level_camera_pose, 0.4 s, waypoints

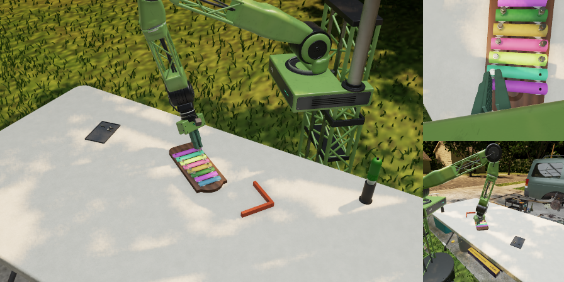R -41 1090 1435, 29 90 -33, -71 -3 -70, 8. Base. Camera 1123, 1 59 81, 100 -1 0
R490772609529590467429497430008 B500500500

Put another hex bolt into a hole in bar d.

R489773609529590467429497430000
